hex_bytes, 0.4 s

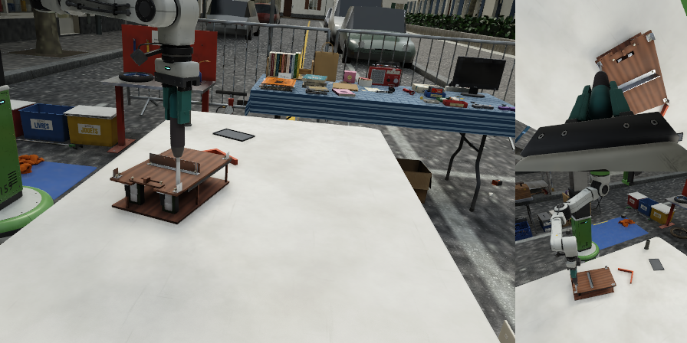R -165 243 936, 1 100 0, -77 1 64, 32. Base. Camera 1266, 2 36 93, 100 -7 0

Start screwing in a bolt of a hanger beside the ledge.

80C8027F67F67F3548FFF800800800
